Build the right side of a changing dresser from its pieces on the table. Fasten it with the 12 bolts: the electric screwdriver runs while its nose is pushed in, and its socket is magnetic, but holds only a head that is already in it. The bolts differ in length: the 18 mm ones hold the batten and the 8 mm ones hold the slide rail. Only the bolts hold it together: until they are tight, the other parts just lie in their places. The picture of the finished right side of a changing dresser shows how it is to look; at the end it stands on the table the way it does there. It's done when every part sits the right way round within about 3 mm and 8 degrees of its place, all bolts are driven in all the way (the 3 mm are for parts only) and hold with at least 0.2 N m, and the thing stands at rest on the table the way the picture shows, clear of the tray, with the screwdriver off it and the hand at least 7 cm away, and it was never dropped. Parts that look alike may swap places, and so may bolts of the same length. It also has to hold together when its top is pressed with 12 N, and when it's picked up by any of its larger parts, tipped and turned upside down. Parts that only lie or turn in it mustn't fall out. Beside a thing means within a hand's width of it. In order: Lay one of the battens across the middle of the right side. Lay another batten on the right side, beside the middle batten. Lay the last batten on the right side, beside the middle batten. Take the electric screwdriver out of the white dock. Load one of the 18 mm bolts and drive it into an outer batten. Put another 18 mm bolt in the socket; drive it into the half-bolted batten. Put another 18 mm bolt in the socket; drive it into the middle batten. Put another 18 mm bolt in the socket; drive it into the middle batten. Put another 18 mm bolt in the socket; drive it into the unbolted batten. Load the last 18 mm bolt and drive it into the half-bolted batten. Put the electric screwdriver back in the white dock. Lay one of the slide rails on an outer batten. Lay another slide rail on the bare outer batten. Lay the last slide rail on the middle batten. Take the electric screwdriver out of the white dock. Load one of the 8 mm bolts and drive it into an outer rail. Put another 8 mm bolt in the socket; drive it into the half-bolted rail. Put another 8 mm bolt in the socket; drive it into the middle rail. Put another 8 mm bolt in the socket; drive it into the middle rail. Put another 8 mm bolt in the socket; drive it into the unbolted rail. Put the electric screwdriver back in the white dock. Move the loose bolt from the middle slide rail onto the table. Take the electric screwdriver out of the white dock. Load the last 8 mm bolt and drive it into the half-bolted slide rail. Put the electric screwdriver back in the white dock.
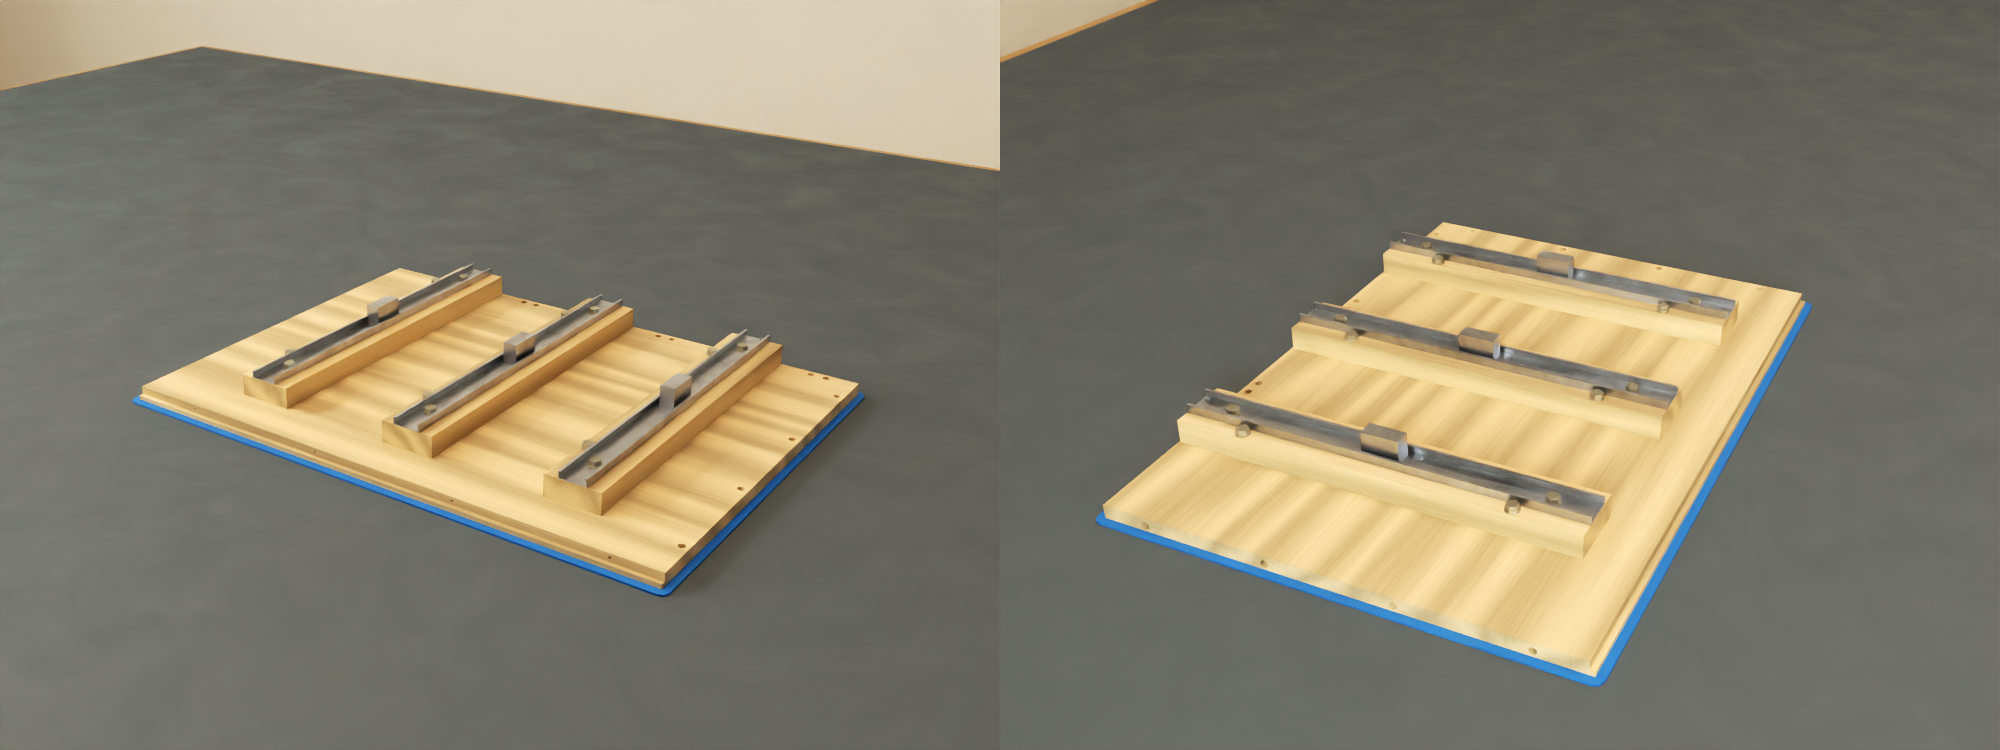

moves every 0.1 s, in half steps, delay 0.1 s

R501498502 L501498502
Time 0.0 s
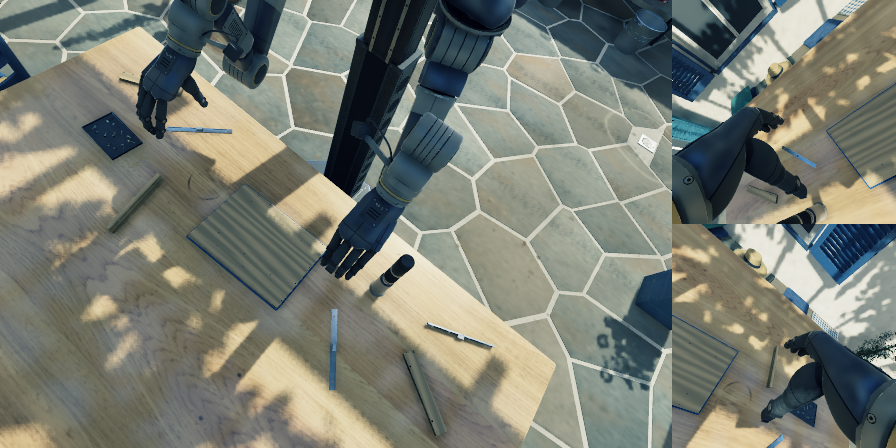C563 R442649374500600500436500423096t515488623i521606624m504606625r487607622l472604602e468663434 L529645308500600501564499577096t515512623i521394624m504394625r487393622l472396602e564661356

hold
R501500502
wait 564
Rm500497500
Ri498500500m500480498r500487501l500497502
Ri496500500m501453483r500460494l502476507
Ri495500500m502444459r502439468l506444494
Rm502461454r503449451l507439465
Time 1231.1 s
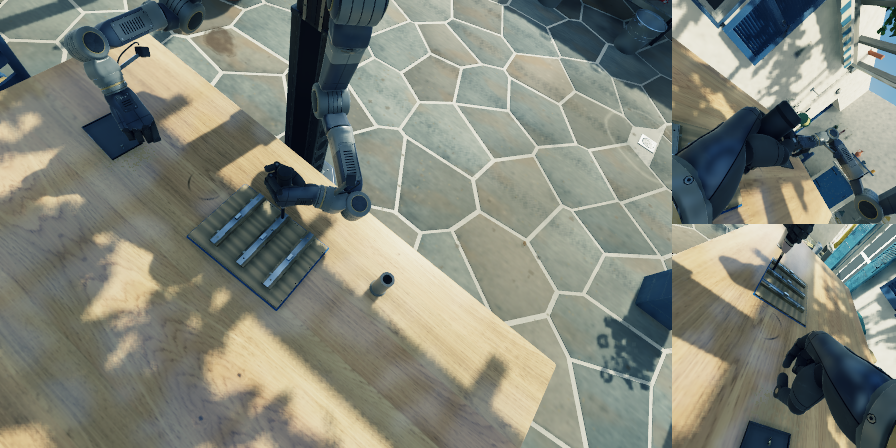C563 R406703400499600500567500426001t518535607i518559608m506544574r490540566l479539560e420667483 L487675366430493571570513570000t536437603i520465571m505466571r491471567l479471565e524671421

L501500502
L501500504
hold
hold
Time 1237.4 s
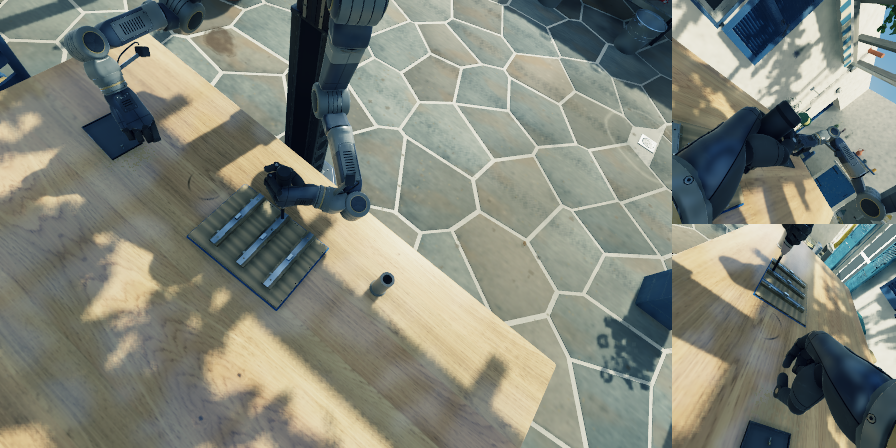C563 R406703400499600500567500426001t518535607i518559608m506544574r490540566l479539560e420667483 L487676367430494571570514570000t536437602i520465571m506466571r491470567l479471565e524671421

L500508500
hold
hold
hold
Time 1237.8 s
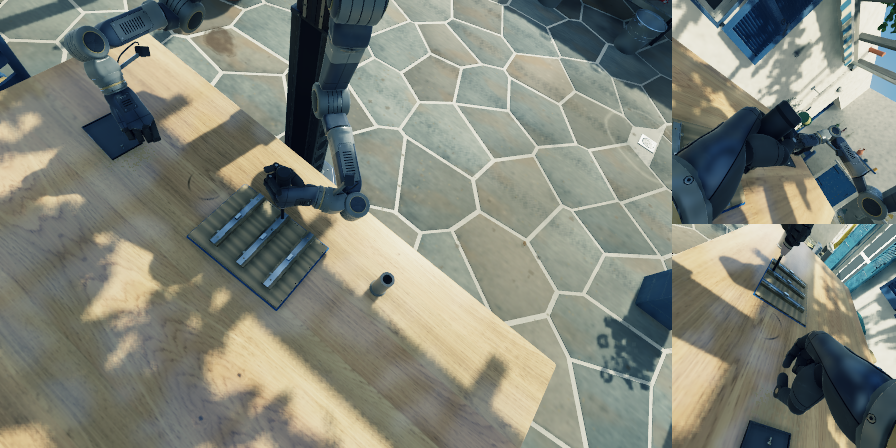C563 R406703400499600500567500426001t518535607i518559608m506544574r490540566l479539560e420667483 L487677367430495571570514570000t536437602i520465571m506466571r491470567l479471565e524671421

L503506501
hold
Li501491485l498488481
Lr499489486
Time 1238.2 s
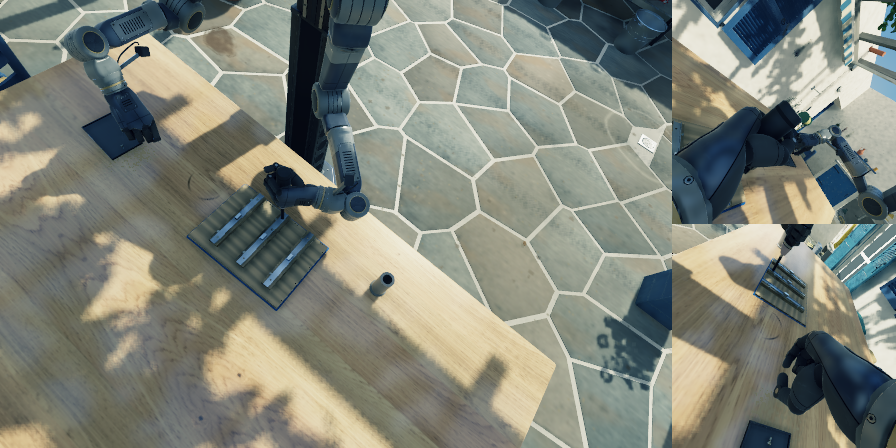C563 R406703400499600500567500426001t518535607i518559608m506544574r490540566l479539560e420667483 L487677367430495571570514570000t536437602i520465571m506466571r491470567l479471565e524671421

hold
Ll499488481
hold
hold
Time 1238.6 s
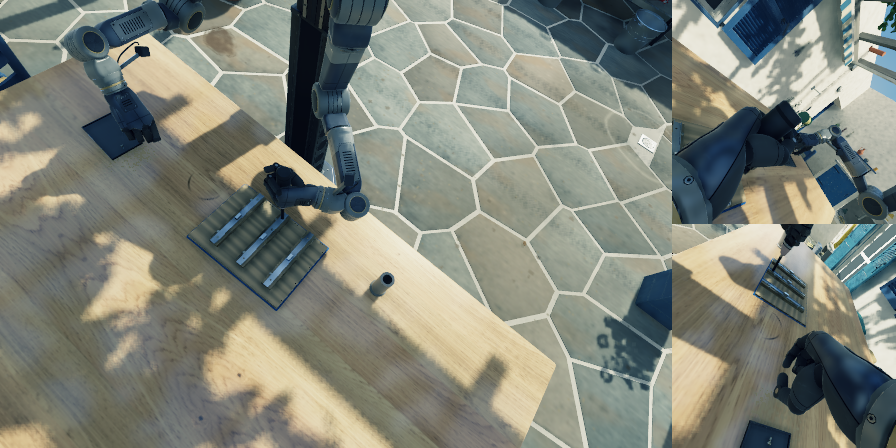C563 R406703400499600500567500426001t518535607i518559608m506544574r490540566l479539560e420667483 L487678367430495571570514570000t536437602i519465571m506466571r491471567l479472565e524671421

hold
hold
L502506499
Li502491485
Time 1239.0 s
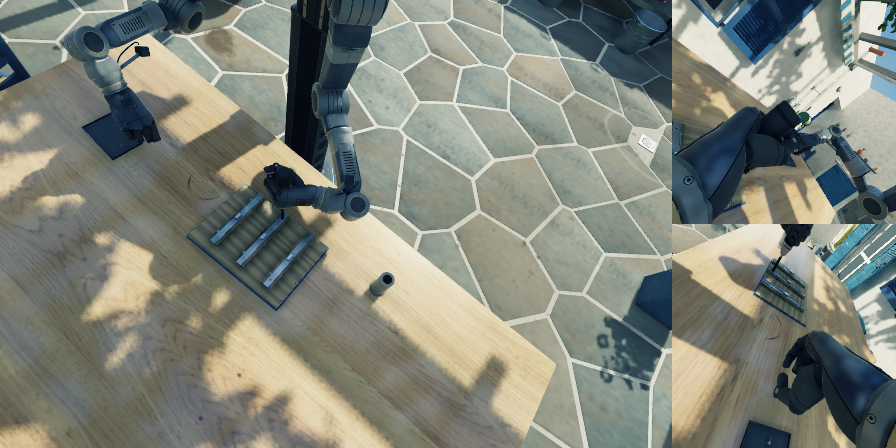C563 R406703400499600500567500426001t518535607i518559608m506544574r490540566l479539560e420667483 L487678367430495571570514570000t536437602i519465571m506466571r491471567l479471565e524671421

Ll499488481
hold
hold
hold
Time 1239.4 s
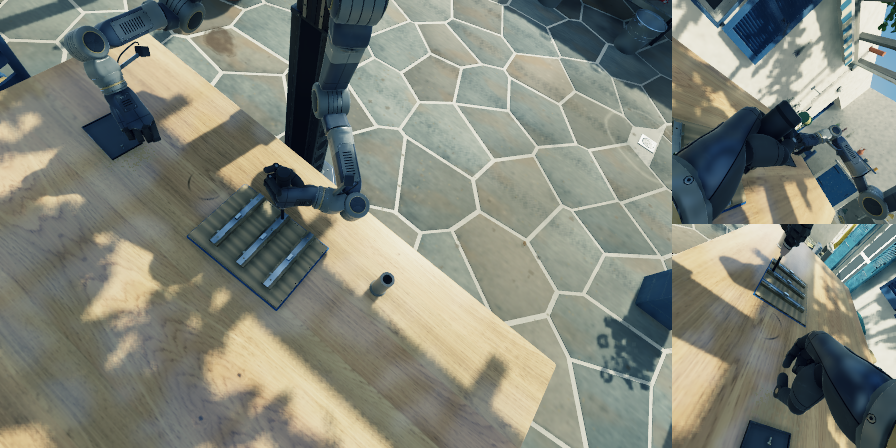C563 R406703400499600500567500426001t518535607i518559608m506544574r490540566l479539560e420667483 L487678367430495571570514570000t536437602i520465571m506466571r491471567l479471565e524671421

L503506501
hold
hold
Lm499490488
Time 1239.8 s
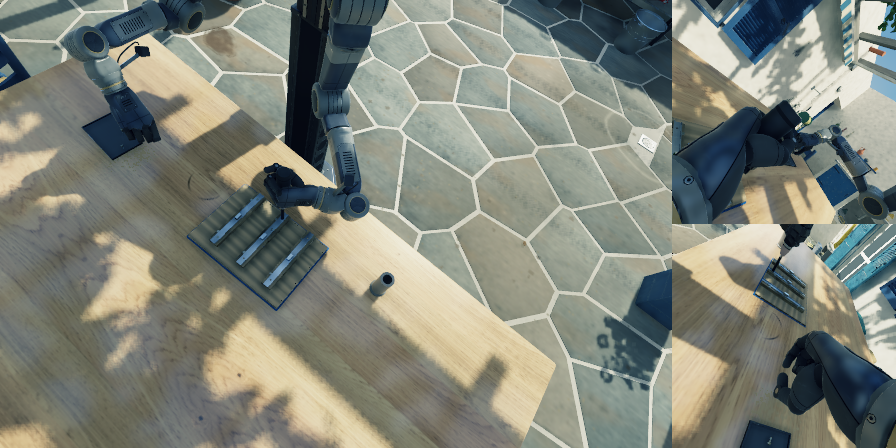C563 R406703400499600500567500426001t518535607i518559608m506544574r490540566l479539560e420667483 L487678367430495571570514570000t536437602i520465571m506466571r491471567l479471565e524671421

hold
Lr499488487
Ll500488481
Lm500491487
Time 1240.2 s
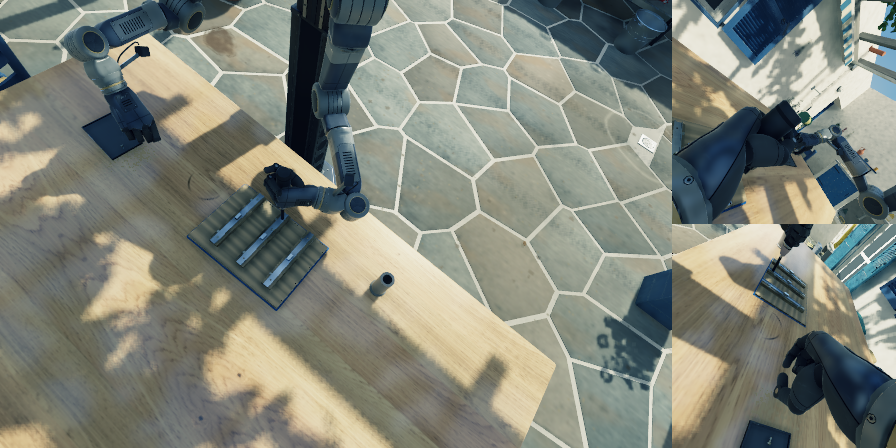C563 R406703400499600500567500426001t518535607i518559608m506544574r490540566l479539560e420667483 L487678367430495571570514570000t536437602i520465571m505466571r491471566l479471565e524671421

hold
Ll499488480
hold
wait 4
Lr498488489
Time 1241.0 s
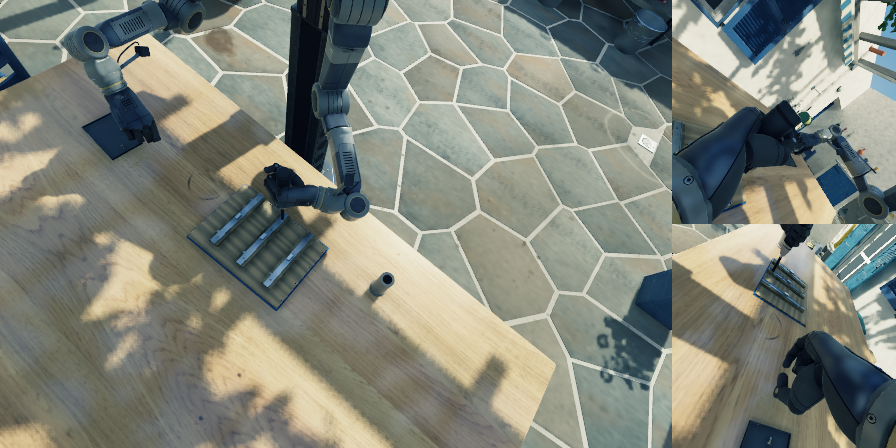C563 R406703400499600500567500426001t518535607i518559608m506544574r490540566l479539560e420667483 L487678367430495571570514570000t536437602i520465571m505466571r491471566l479471565e524671421

Li501491485
hold
hold
hold
Lr499487489
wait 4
Ll498489480
hold
hold
hold
Ll499488480
hold
hold
Ll499488480
Lr498487490
hold
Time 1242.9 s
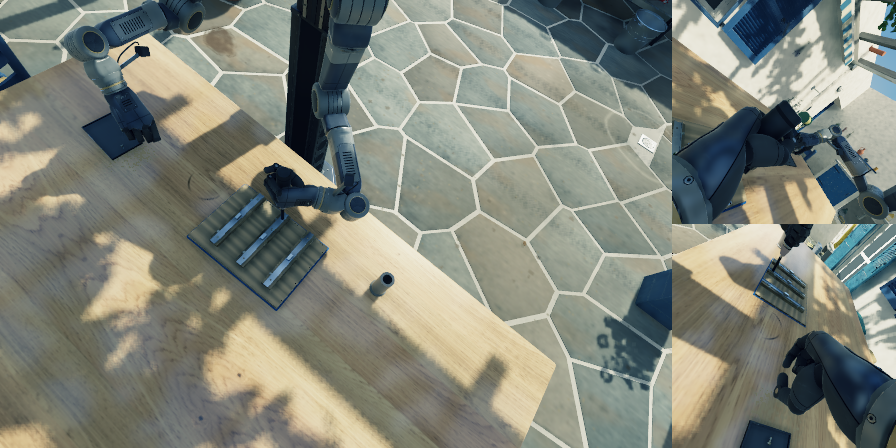C563 R406703400499600500567500426001t518535607i518559608m506544574r490540566l479539560e420667483 L487678367430495571570514570000t536437602i519465571m505466571r491471566l479471565e524671421

hold
hold
hold
Lr499488488
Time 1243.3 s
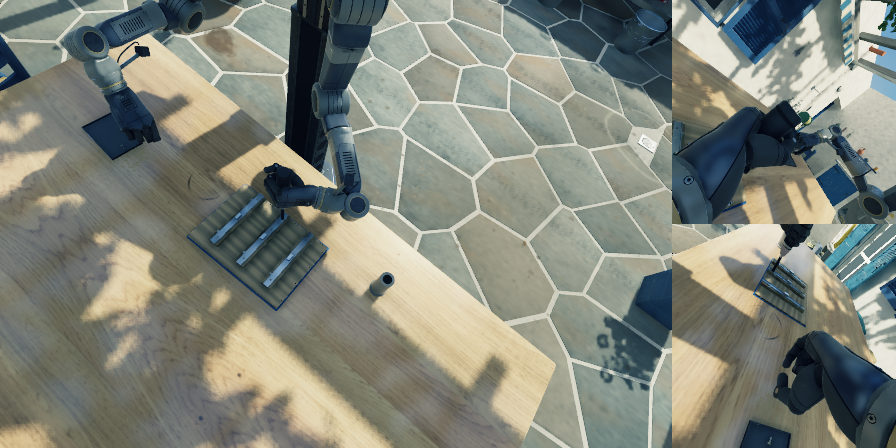C563 R406703400499600500567500426001t518535607i518559608m506544574r490540566l479539560e420667483 L487678367430495571570514570000t536437602i519465571m505466571r491470568l479471565e524671421

Li502492485
hold
Lr498489487
hold
hold
Ll500488480
hold
hold
Lr499488487
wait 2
Lr499489487l499488480
hold
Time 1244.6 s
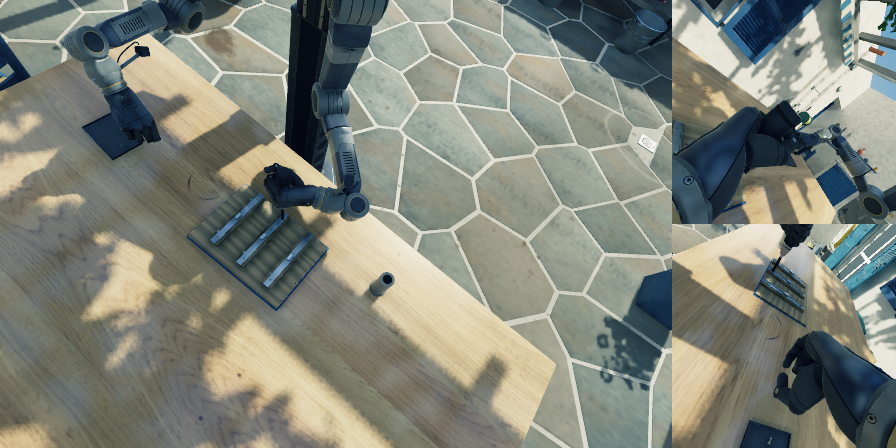C563 R406703400499600500567500426001t518535607i518559608m506544574r490540566l479539560e420667483 L487678367430495571570514570000t536437602i520465571m505466571r491470567l479471565e524671421

hold
Lr499489486
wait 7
Li501491485
Ll498488480
hold
hold
Ll499488480
hold
hold
hold
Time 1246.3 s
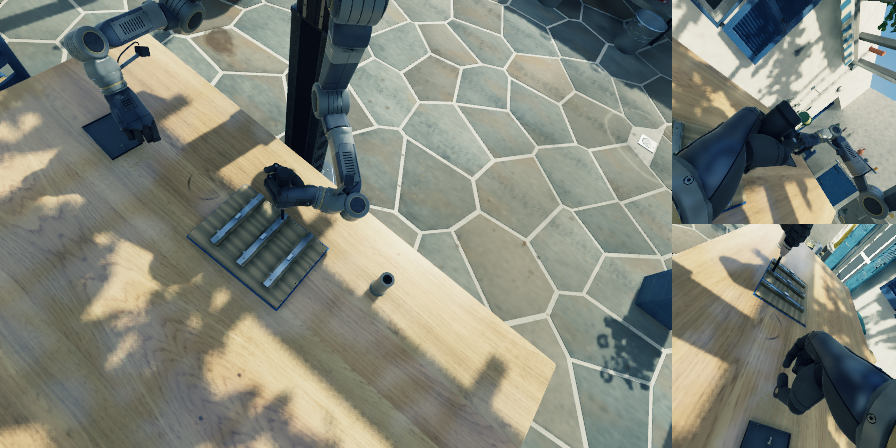C563 R406703400499600500567500426001t518535607i518559608m506544574r490540566l479539560e420667483 L487678367430495571570514570000t536437602i519465571m505466571r491470567l479472565e524671421

hold
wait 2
Lm500490488
hold
hold
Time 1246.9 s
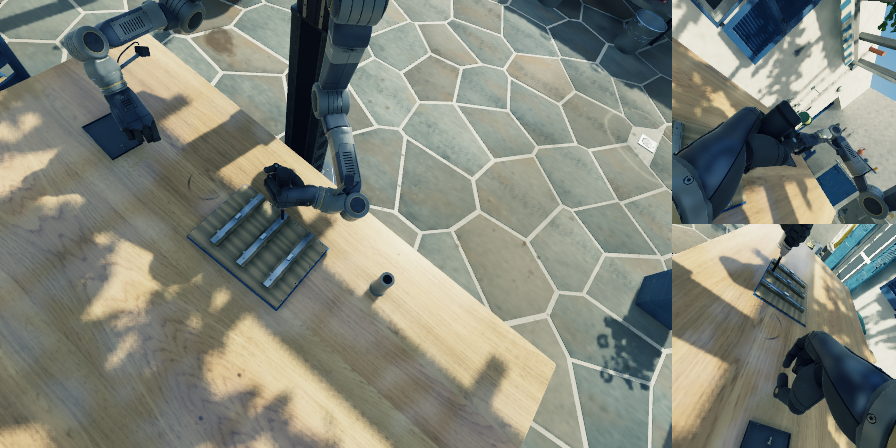C563 R406703400499600500567500426001t518535607i518559608m506544574r490540566l479539560e420667483 L487678367430495571570514570000t536437602i519465571m506466571r491470567l479472565e524671421

hold
hold
Ll500488480
hold
hold
Lr498489486
Ll499488480
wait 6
Lr499489486
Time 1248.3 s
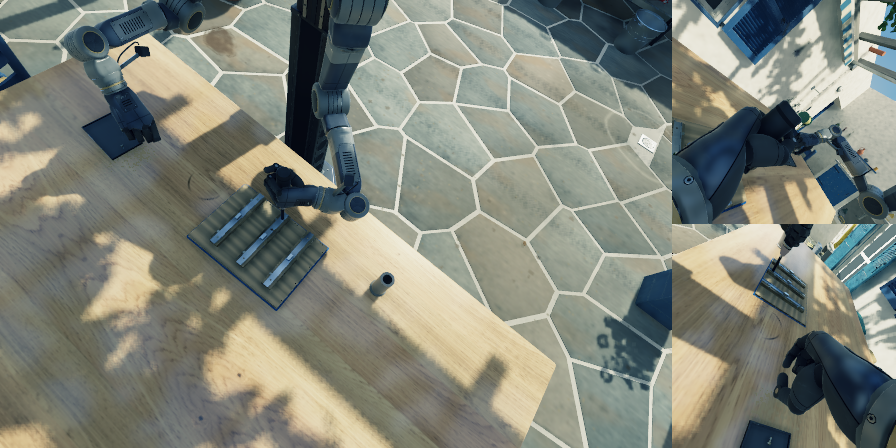C563 R406703400499600500567500426001t518535607i518559608m506544574r490540566l479539560e420667483 L487678367430495571570514570000t536437602i519465571m506466571r491471567l479471565e524671421

hold
hold
hold
hold
hold
Li502491485
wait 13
Ll498488481
hold
hold
Ll499488481
hold
Lr499488486
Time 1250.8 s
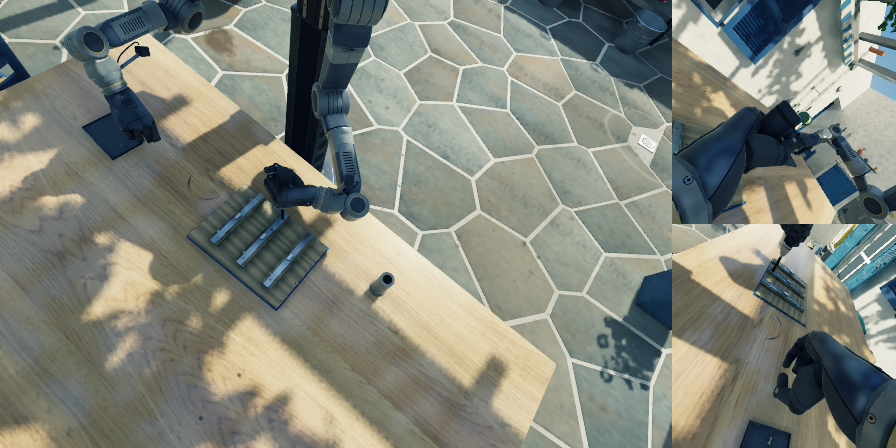C563 R406703400499600500567500426001t518535607i518559608m506544574r490540566l479539560e420667483 L487678367430495571570514570000t536437602i520465571m506466571r491471567l479471565e524671421

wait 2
Li501491485
hold
R501498502500502500500
R497496503500510500500
R492494507500518500500 L502502499
R485494512501532502500 L502498499
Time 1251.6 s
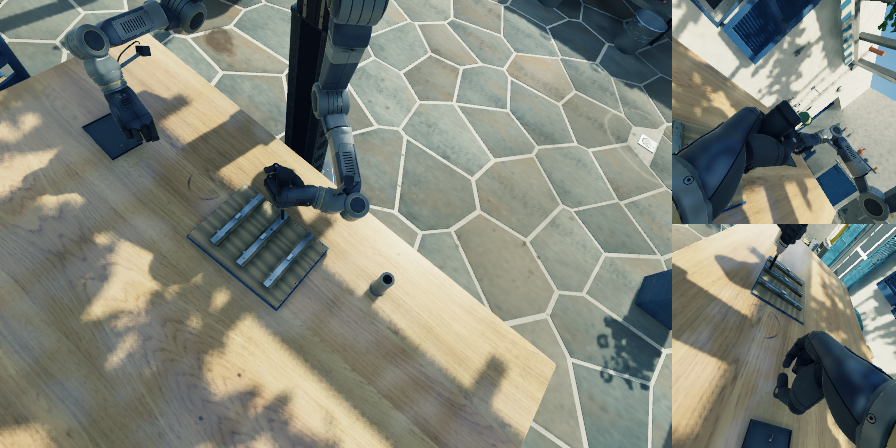C563 R406702401500600500563500423001t518535607i518559608m506544574r490540566l479539560e421667484 L487678367430495571570514570000t536437602i519465571m506466571r491471567l479471565e524671421

R478494516501546504500 L499496496504500499500m499490488
R475496520502554506500 L494496489509498495500l500488481
R471500521502558506500 L486496479516498490500
R470504522500560506500 L479500471522500486500
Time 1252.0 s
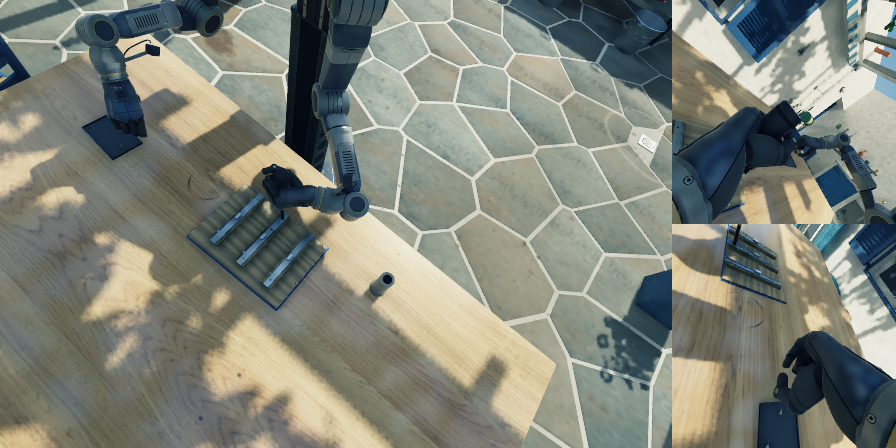C563 R400702404497600501532502405001t518535607i518559608m506544574r490540566l479539560e431670486 L485677365429494571570509571000t536437602i519465571m505466571r491471567l479471565e524671421

R468506522500560506500 L474502465525500482500
R468510522501562504500 L471506461527500480500m500490488
R466512523501562504500 L471508461527498480500
R466514523502562506500 L472510463527498480500l499488481
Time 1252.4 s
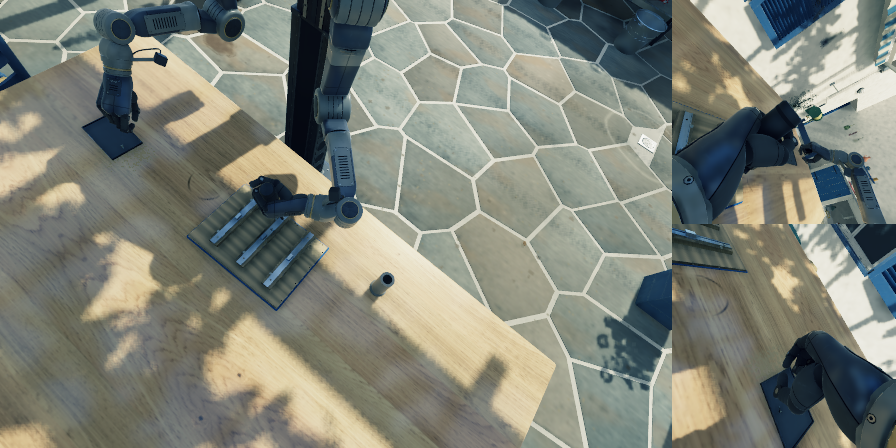C563 R393703409496600504484503401001t518535607i518559608m506544574r490540566l479539560e446671486 L479678357429490569570486570000t536437602i519465571m505466571r491471567l479471565e525671416

R466514523502562506500 L476508468524500483500
R468514522500560506500 L481500477517500488500
R468514522500560506500 L486488484510498492500
R470514524502560506500 L490474491
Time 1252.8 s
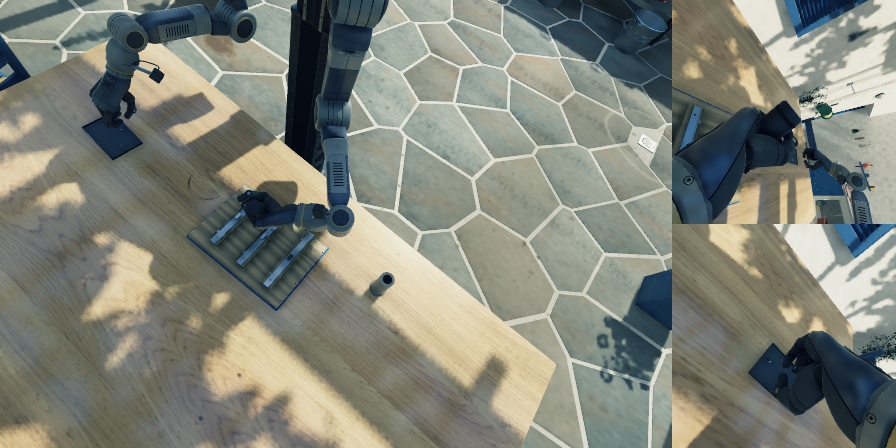C563 R385707414495600507441503420001t518535607i518559608m506544574r490540566l479539560e455671486 L474679350427487568567467566000t536437602i519465571m505466571r491471567l479471565e526671411

R471514521502560506500 L492464496499500496500
R473516518502558506500 L492460507492504495500i502491485
R475514518501550504500 L488462519483508493500
R481510513499534503500 L484476533469514492500
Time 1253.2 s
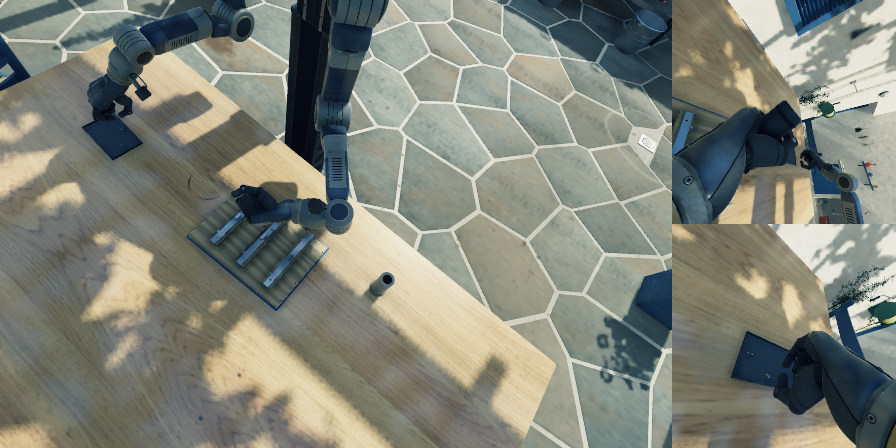C563 R379710418495599511414501449001t518535607i518559608m506544574r490540566l479539560e453671486 L472673349428490568567467566000t536437602i519465571m505466571r491471567l479471565e526671410

R488506509499520503500 L480490545456522490500
R496502506501510502500 L479502552449526489500
L479510554447526487500
L477514559446528486500
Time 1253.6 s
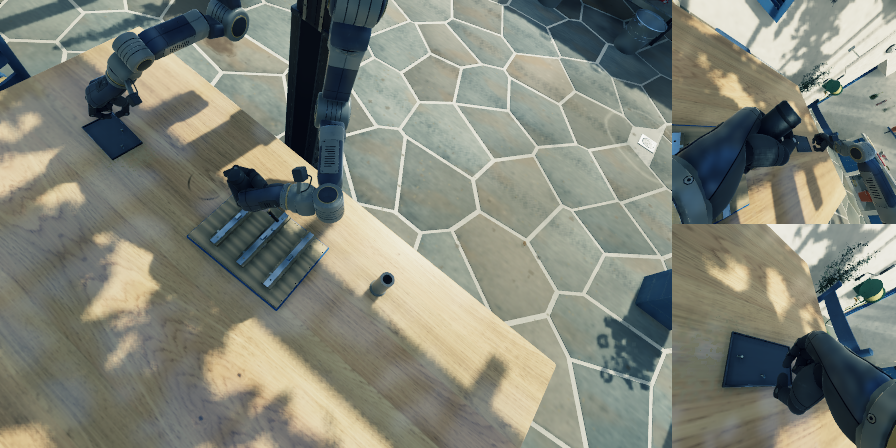C563 R376711420495599512406499466001t518535607i518559608m506544574r490540566l479539560e449671486 L468672360441521578577483562000t536437603i520465571m505466571r491471567l479471565e526671411

L477518559445528484500m500490488
L476520562444528486500
L476522564444528486500
L475524566444526486500
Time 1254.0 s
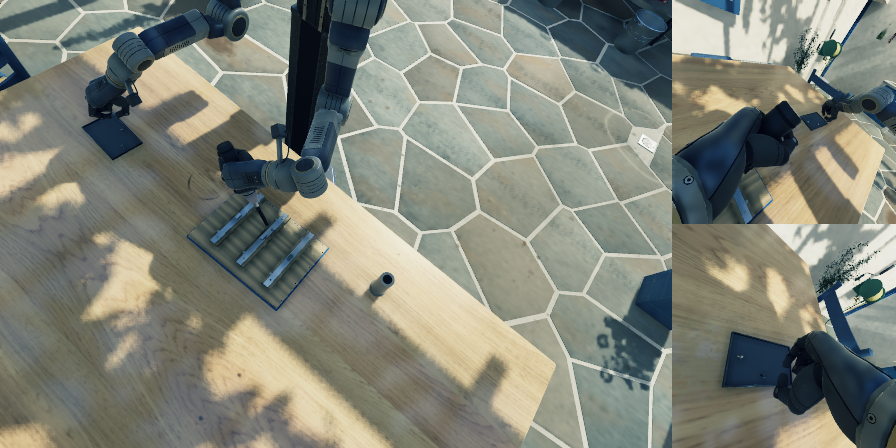C563 R376711420495599512406499465001t518535607i518559608m506544574r490540566l479539560e449671486 L463678373462558572588498548000t536437603i520465571m505466571r491471567l479471565e527671417

L475526566444526486500
L476528568444528486500
L474528569444528486500e523488553
L475530571444528486500
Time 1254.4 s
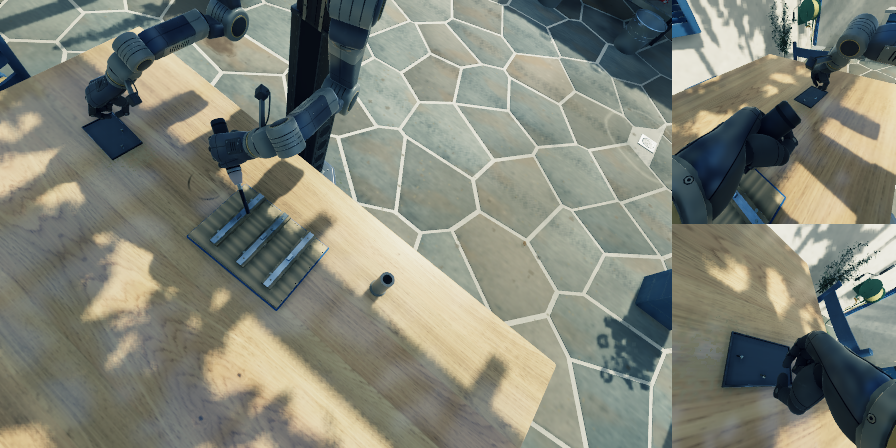C563 R376711420495599512406499465001t518535607i518559608m506544574r490540566l479539560e449671486 L458686387483587547596504527000t536437603i520465571m505466571r491471567l479471565e530670428

L475532571447528489500
L475534573453532494500
R503500501 L477534572464536500500
L478536568484542508500
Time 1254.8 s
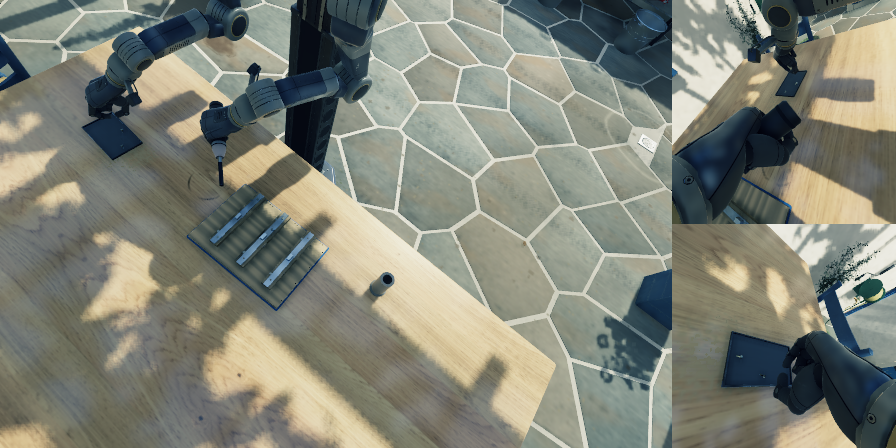C563 R376711420495599512406499465001t518535607i518559608m506544574r490540566l479539560e449671486 L452694401496599514600504501000t536437603i520465571m505466571r491471567l479471565e538667437

L477538561503548514500r499488487
L480536556519550517500l498488481
L482532551526552518500
L483528548529552521500
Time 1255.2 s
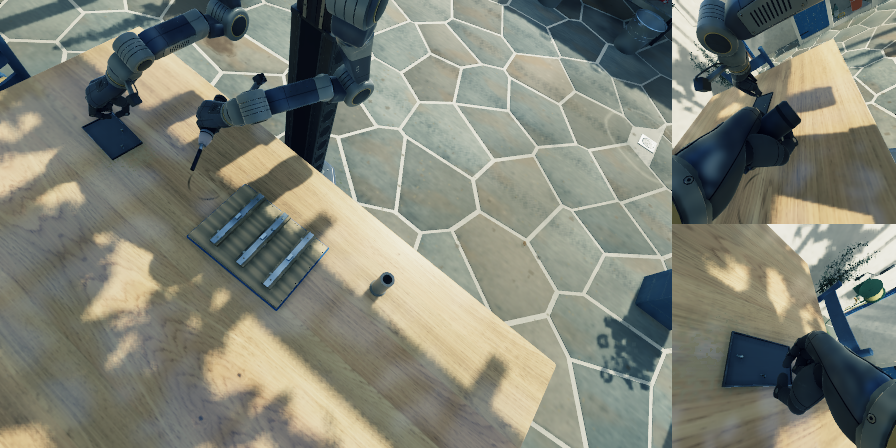C563 R376711420495599512406499465001t518535607i518559608m506544574r490540566l479539560e449671486 L447703415492598520593515466000t536437603i520465571m505466571r491471565l479471565e539667434

L483526548531552521500r498488489l499488481
L482522545528546520500
L483516540525538516500
L487508530517526511500r499487489
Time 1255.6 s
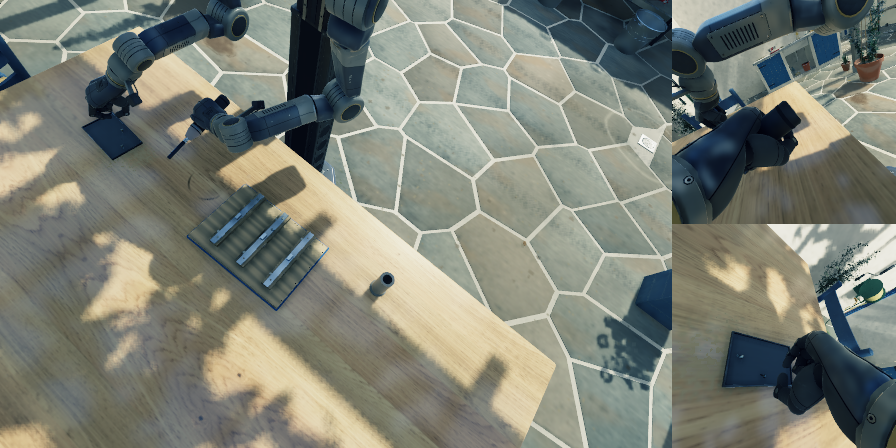C563 R376711420495599512406499465001t518535607i518559608m506544574r490540566l479539560e449671486 L443709427491590543571536440000t536437603i520465571m505466571r491471565l478471565e533671422

L493502517509514507500l500488481
L498498507505506502500
Lr499487490l499488481
L502496499499500503500
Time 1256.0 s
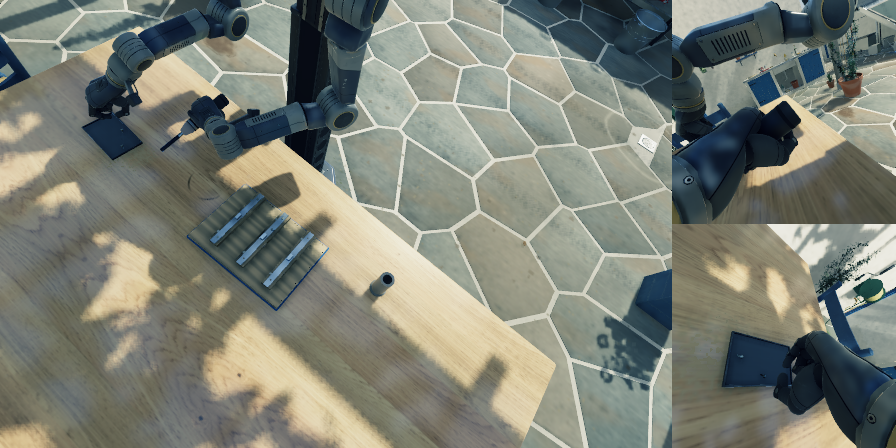C563 R376711420495599512406499465001t518535607i518559608m506544574r490540566l479539560e450671486 L441710431493586550563543435000t536437602i520465571m505466571r491471566l479471565e529671415

Lm501490488r498487490
hold
hold
hold
Lm500490488
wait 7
Lm499490488r499487490
hold
Li501491485
hold
hold
Lm500490488
hold
hold
R503500501 Lr498487491
R501514502500502500500
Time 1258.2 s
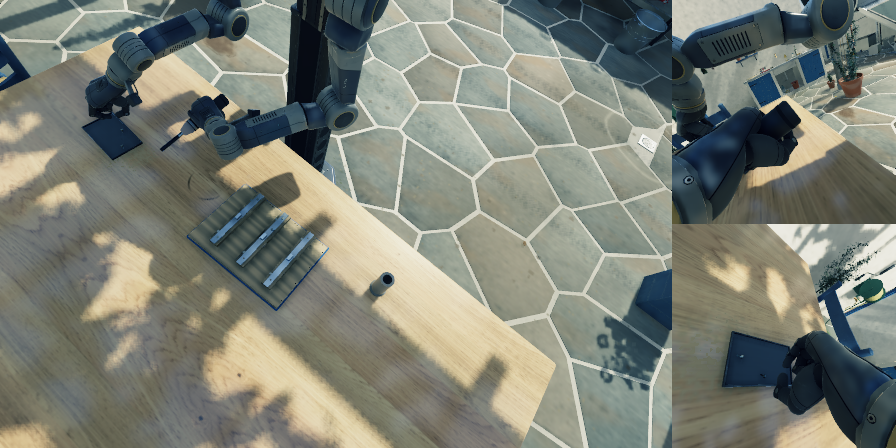C563 R376711420495599512406499465001t518535607i518559608m506544574r490540566l479539560e450671486 L441710431492586550563544435000t536437602i519465571m505466571r491471566l479471565e529671415

R501528502500506500500
R501542502500508500500
R503550501500506500500
R503544503
